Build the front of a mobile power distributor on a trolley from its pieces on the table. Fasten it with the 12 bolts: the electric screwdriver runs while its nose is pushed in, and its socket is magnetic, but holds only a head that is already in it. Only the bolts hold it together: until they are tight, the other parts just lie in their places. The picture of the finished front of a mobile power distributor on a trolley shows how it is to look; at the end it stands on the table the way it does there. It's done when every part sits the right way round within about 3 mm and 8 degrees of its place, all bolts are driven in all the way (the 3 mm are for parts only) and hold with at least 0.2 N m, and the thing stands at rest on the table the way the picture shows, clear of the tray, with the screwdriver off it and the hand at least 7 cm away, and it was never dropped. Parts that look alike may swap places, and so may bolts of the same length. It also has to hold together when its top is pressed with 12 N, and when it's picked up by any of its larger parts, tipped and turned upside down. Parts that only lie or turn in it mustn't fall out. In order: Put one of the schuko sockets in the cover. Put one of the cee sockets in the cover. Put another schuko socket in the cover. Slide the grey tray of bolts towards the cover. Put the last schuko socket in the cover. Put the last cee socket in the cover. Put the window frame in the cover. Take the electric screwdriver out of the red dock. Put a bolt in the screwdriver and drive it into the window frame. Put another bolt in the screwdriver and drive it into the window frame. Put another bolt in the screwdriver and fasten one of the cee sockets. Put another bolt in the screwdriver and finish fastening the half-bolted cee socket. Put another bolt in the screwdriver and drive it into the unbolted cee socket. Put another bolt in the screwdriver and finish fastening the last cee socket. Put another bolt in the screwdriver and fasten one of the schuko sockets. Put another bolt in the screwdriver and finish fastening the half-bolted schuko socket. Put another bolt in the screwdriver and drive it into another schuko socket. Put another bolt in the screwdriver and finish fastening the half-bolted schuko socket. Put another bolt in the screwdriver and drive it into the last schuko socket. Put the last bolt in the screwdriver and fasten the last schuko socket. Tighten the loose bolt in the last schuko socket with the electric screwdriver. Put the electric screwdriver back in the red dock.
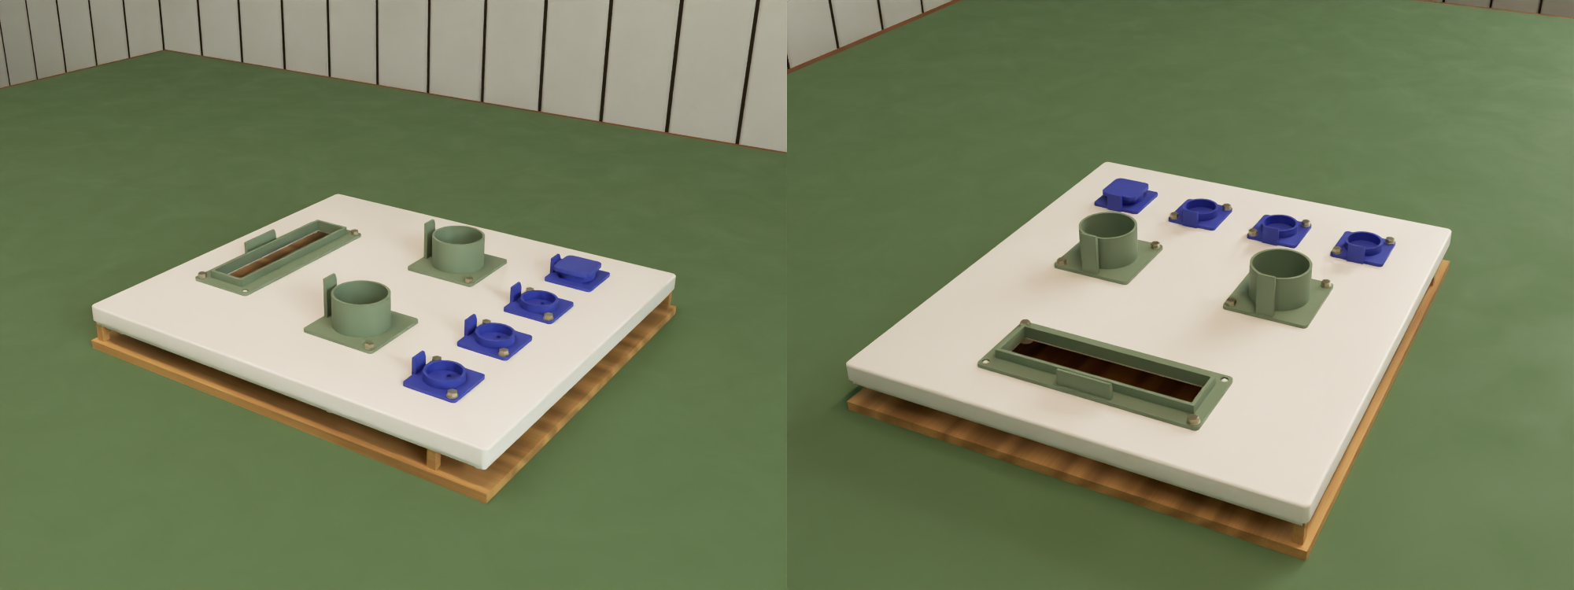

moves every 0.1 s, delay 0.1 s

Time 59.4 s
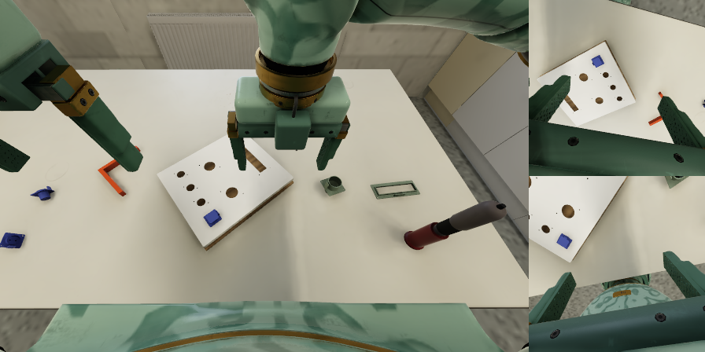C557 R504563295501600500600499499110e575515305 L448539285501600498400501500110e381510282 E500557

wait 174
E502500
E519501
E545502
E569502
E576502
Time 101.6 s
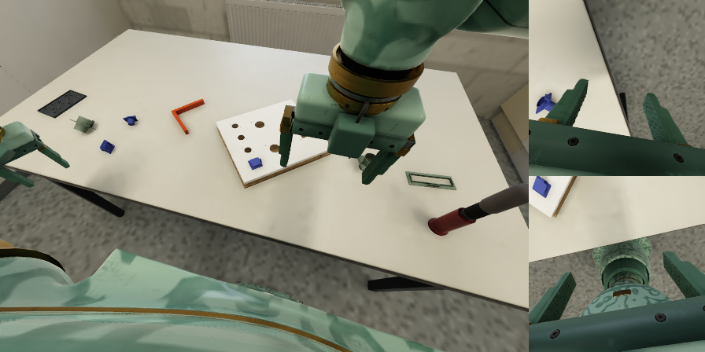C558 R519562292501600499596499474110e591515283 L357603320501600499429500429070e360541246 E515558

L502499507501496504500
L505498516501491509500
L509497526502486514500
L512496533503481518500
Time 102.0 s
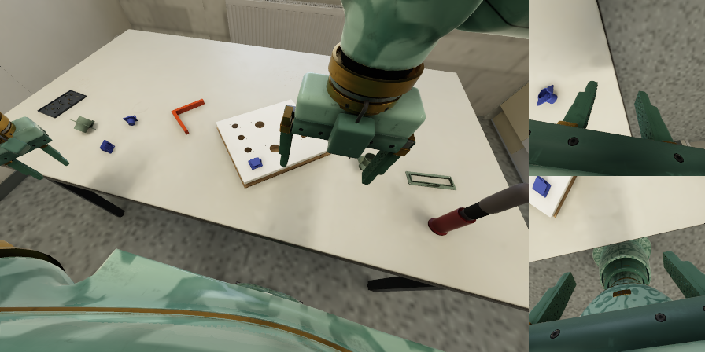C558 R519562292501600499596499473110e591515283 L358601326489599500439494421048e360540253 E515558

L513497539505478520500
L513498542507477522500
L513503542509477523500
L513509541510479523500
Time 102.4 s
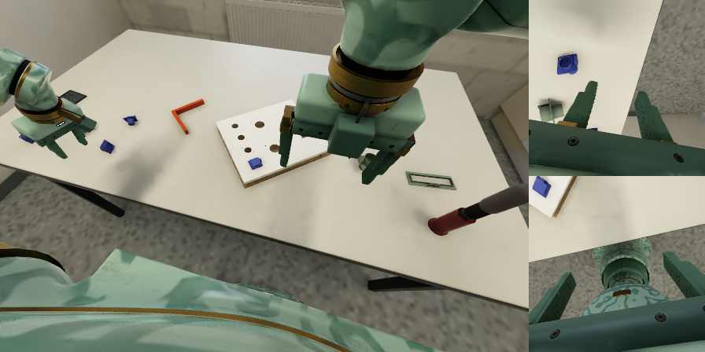C558 R519562292501600499596499473110e591515283 L364600342458591500472488405048e366535276 E515558

L511515536510482520500e529497557
L510521530510485517500
L507523523509489513500
L505524515506493509500
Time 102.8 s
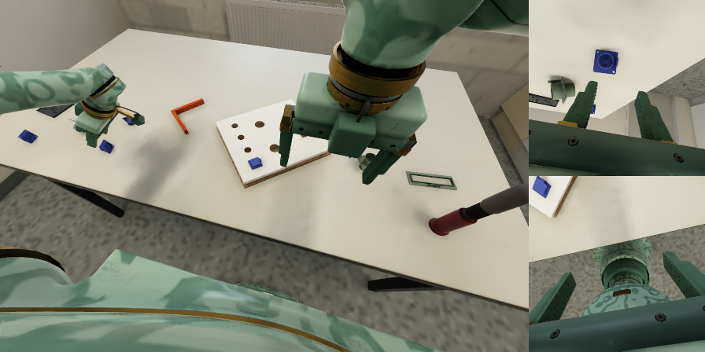C558 R519562291501600499596499474110e591514283 L369607354436577499497497400048e378536298 E515558

L502520508504496505500
L501516502
L500510500
hold
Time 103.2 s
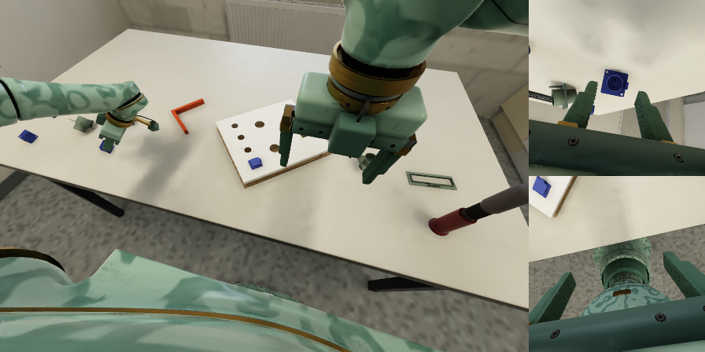C558 R519562291501600499596499474110e591514283 L370614356433574500501501400048e383540302 E515558

hold
hold
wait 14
L499501499
L497504499
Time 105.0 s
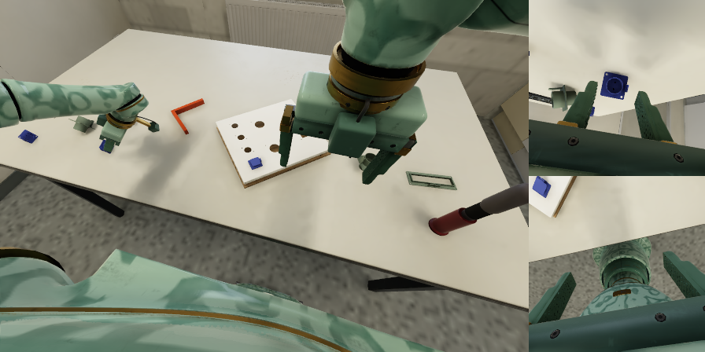C558 R519562291501600499596499473110e591515283 L370615356433574500501501400048e383540302 E515558

L495507499
L493509499
L492509499
L493508499
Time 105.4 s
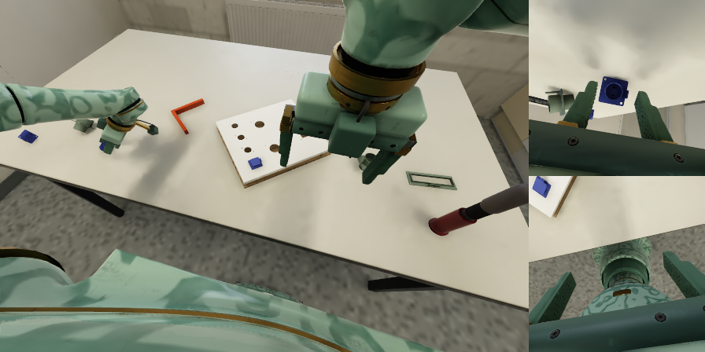C558 R519562291501600499596499474110e591515283 L367618356433574500501500400048e383541302 E515558

L494506499
L496504499
L497502499
hold
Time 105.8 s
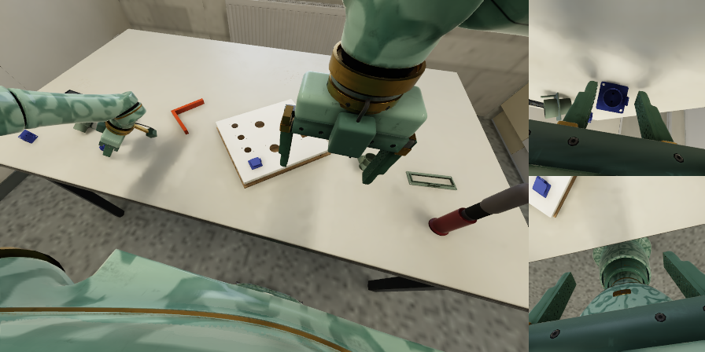C558 R519562291501600499596499473110e591515283 L365621356433574500501501400048e383543302 E515558

hold
L500500500500500500480
hold
hold
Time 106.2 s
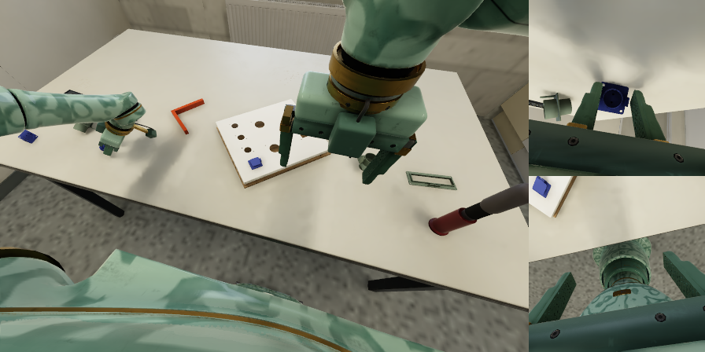C558 R519562291501600499596499473110e591515283 L365621356433574500501500400031e383543302 E515558

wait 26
L500498500
L502492500501499500500
L505484500502498500500
L511475500505496498500
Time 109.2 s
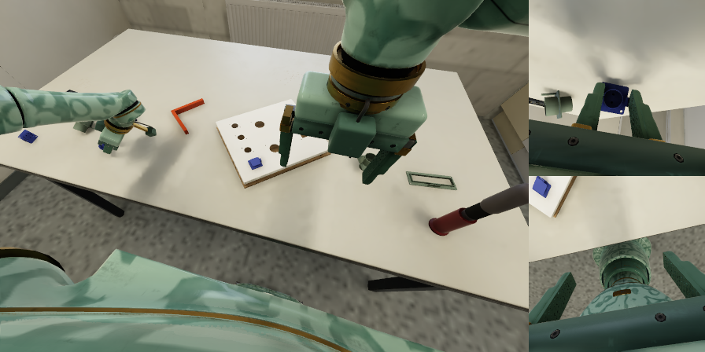C558 R519562291501600499596499473110e591515283 L366618356433574500502502400031e382541302 E515558

L518470501509493497500
L528467502512490496500
L536468503515487494500
L542473504518484493500
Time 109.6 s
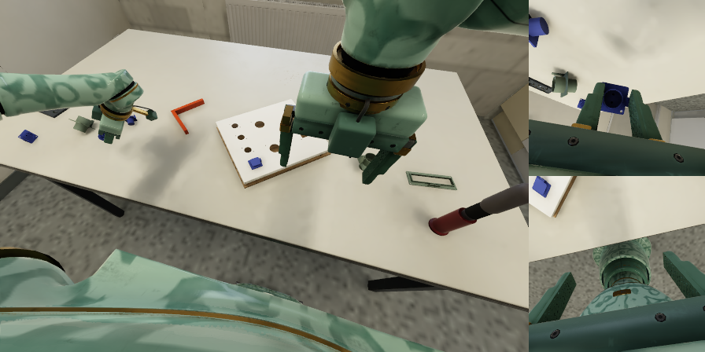C558 R519562291501600499596499473110e591515283 L377605356438578505517519403031e380536300 E515558

L547480504519482492500
L551488505520480491500e512494512
L553495505521479490500
L555499505521478489500e516500515
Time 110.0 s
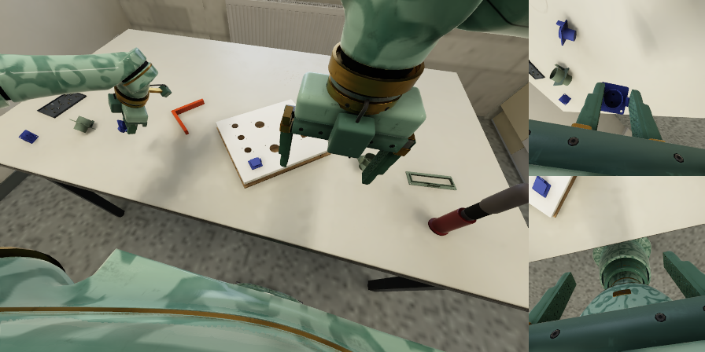C558 R519563292501600499596499473110e591515283 L399601357446584513546542422031e384535304 E515558

L556501504520477487500
L556500505519477487500e519503516
L556500504519477486500e521501516
L555499505518476486500
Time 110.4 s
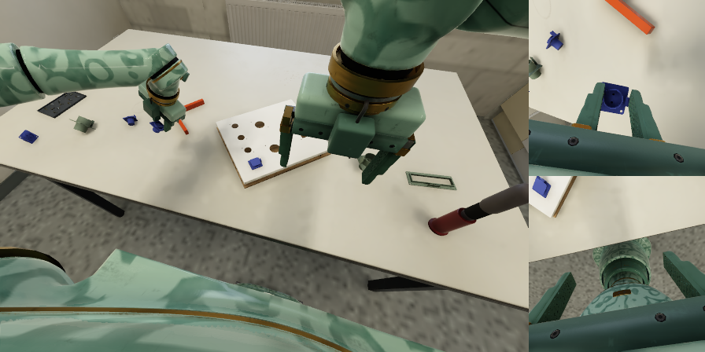C558 R519562291501600499596499474110e591515283 L425602359457588521577548457031e393535311 E515558

L555499505517476485500e524503516
L555500506517476485500
L555500506516476484500e527503514
L556501505515476483500e529501513
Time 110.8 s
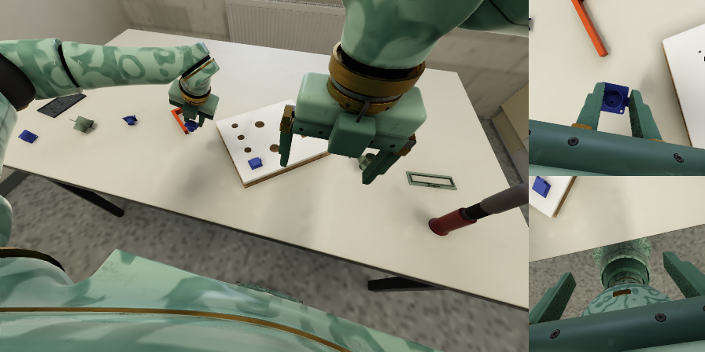C558 R519562291501600499596499474110e591515283 L451604361468590530594534499031e404537318 E515558

L555500504514476483500e530503512
L550504504512478484500e528505511
L543507504510481486500e525503509
L531509503508487489500e519502506
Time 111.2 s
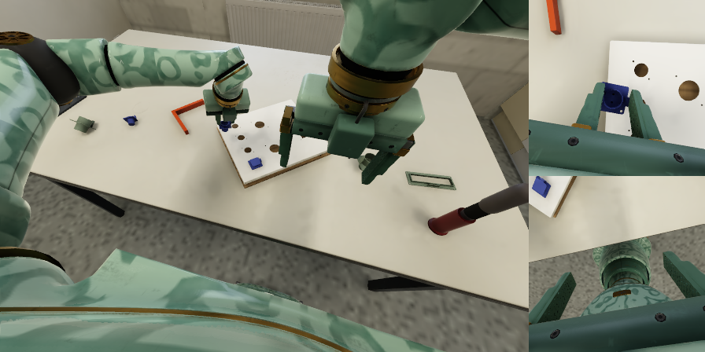C558 R519562291501600499596499473110e591515283 L474605364478590537594509534031e417538323 E515558

L521510502505491492500
L510512500502495496500
L503512499
L500507499
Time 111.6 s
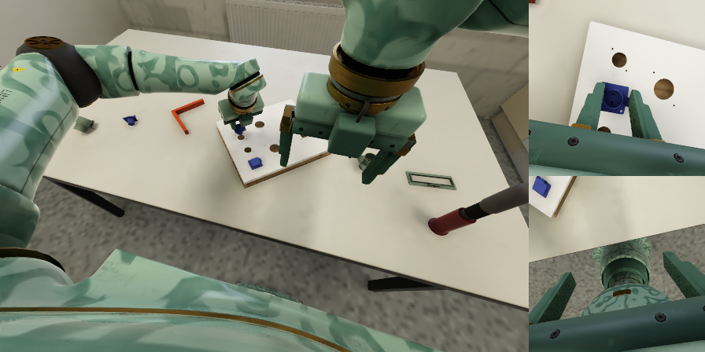C558 R519562291501600499596499474110e591515283 L480610365481590539590501543031e421541324 E515558

hold
L499499500
hold
hold
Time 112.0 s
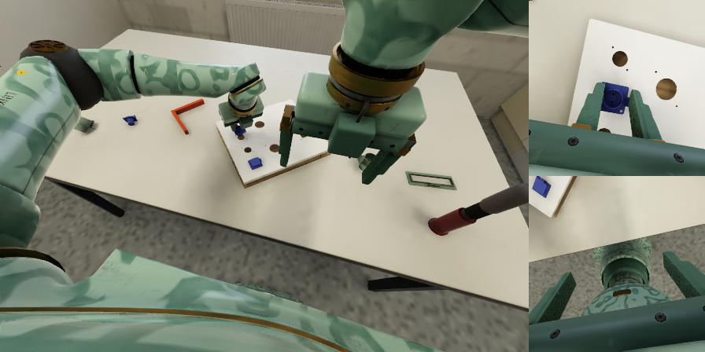C558 R519562291501600499596499474110e591515283 L480611365481590539591501542031e421541323 E515558

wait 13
L501500499
L501502499501500500500
L501503499e502497500
L501504498
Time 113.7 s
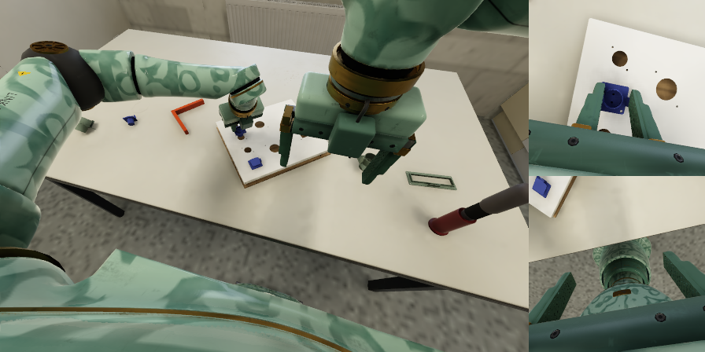C558 R519562291501600499596499474110e591515283 L480612365481590540591500542031e421541324 E515558

L502503498501500500500e502496501
L501505498
L501504499
L500505499
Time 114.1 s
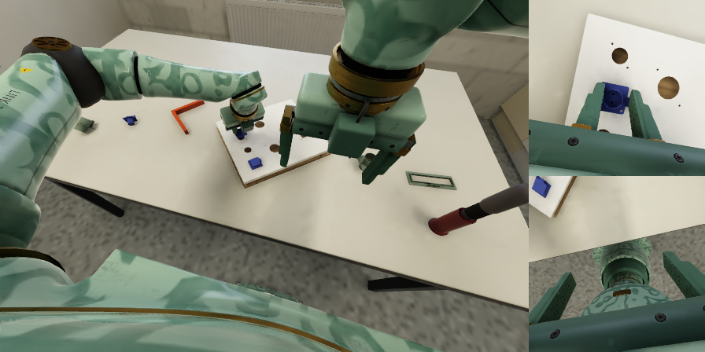C558 R519562291501600499596499473110e591515283 L481614364481589541591500542031e422541324 E515558

L500505499
L500505500
L499504500
L499504500
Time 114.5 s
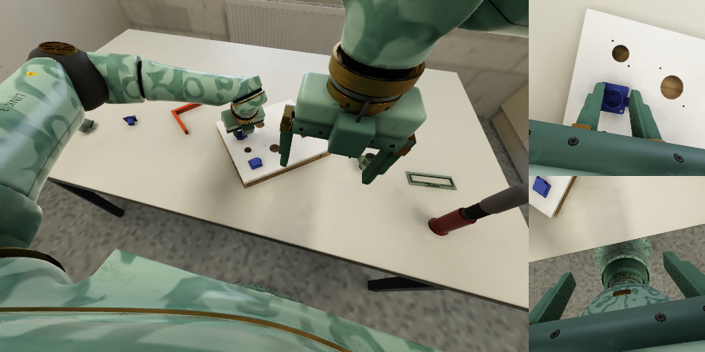C558 R519562291501600499596499473110e591515283 L481616364481589541591500542031e422542324 E515558

L500505499
L500504499
L500503500
L500503500
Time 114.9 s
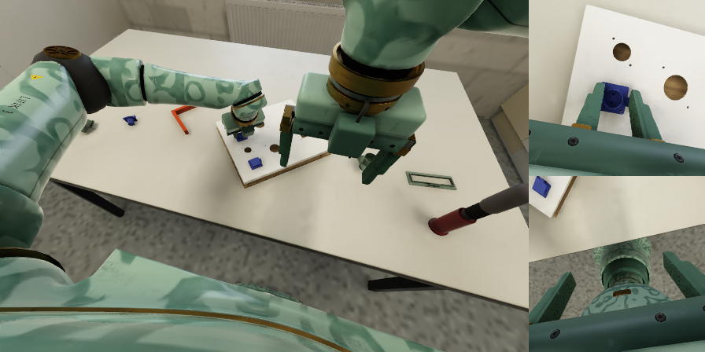C558 R519562291501600499596499474110e591515283 L481618365481589541591500542031e423543324 E515558

L500502499
L500502499
L500503499
L500499500
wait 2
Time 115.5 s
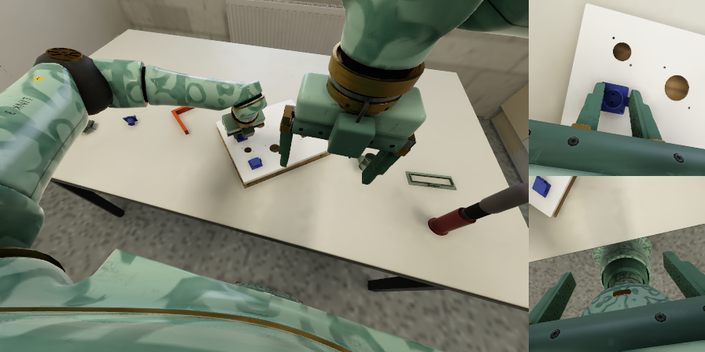C558 R519562291501600499596499474110e591515283 L481619365481589541591500542031e423544324 E515558

hold
L500500499
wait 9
L500499499500500500515
hold
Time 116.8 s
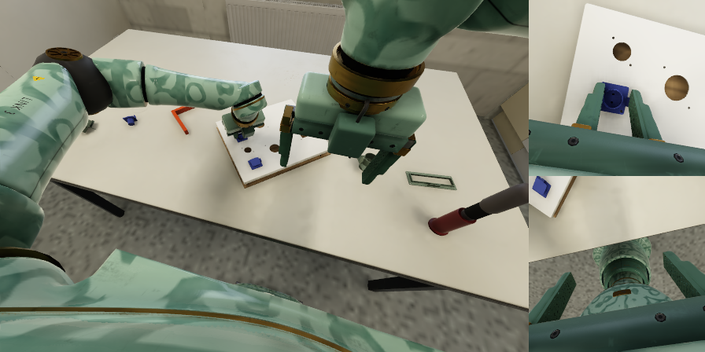C558 R519562291501600499596499474110e591515283 L481619364481589541591500542032e423544324 E515558

hold
hold
hold
L500500500
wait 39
L500498499
L501493497
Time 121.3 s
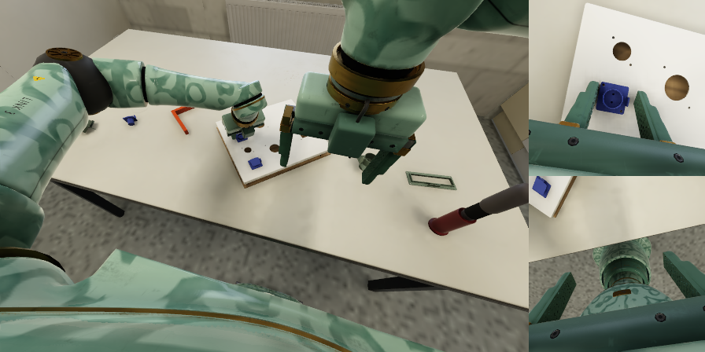C558 R519562291501600499596499474110e591515283 L481619364481589541591500542046e423544324 E515558

L501486493499500499500
L499480489498500499500
L496477484496500498500
L491475478492500496500
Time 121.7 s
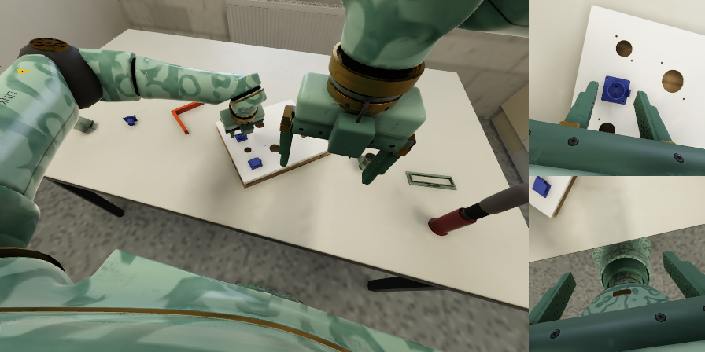C558 R519562291501600499596499474110e591515283 L481611360483591538591499542046e419539323 E515558

L486475474489500495500
L481476470486500494500
L479477467484500493500
L479480467484500494500
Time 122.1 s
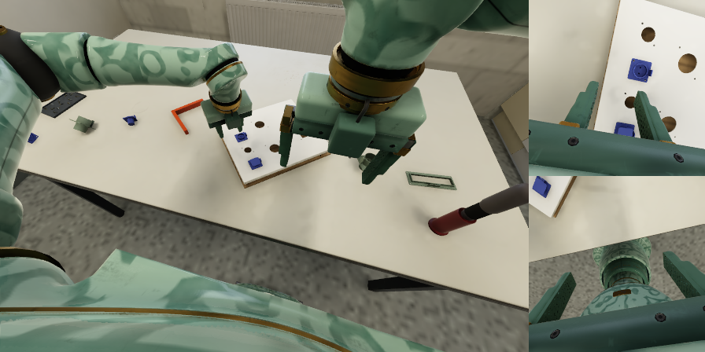C558 R519562291501600499596499473110e591515283 L473600347491598520591499542046e406535319 E515558

L481482470486500494500
L485485475488500495500
L489488481491500496500
L494493490495500498500
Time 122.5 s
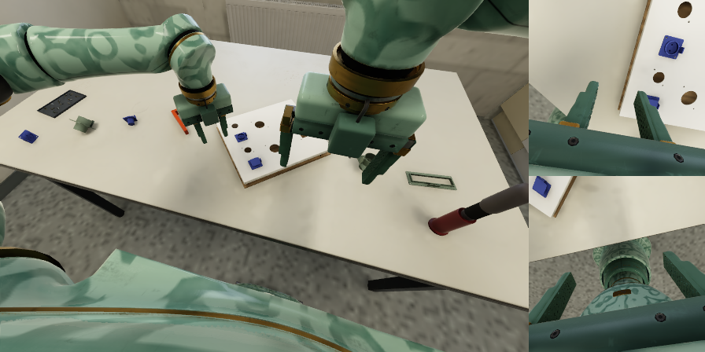C558 R519562291501600499596499474110e591515283 L467593336499600504591499542046e396533313 E515558

hold
hold
hold
hold
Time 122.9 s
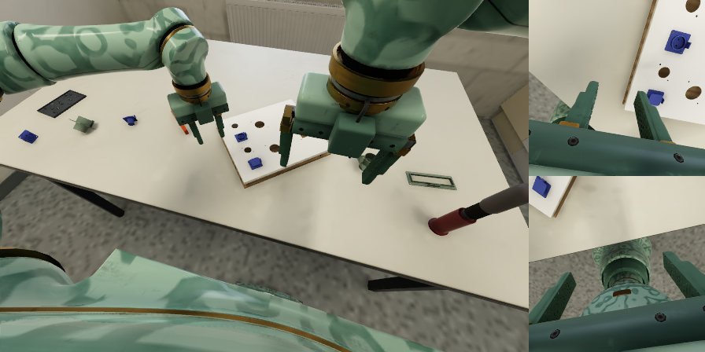C558 R519562291501600499596499473110e591515283 L466592336499600502591500542046e395533313 E515558

L500499499
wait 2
B502502500
B505505500
B509509500
B512512500
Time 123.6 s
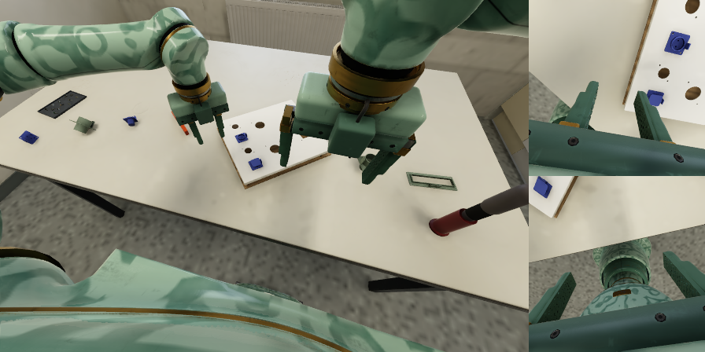C558 R519562292501600500596499474110e590515284 L466592336499600502591500542046e395533314 E515558

B515515500
B518518500
B521521500
B522522501
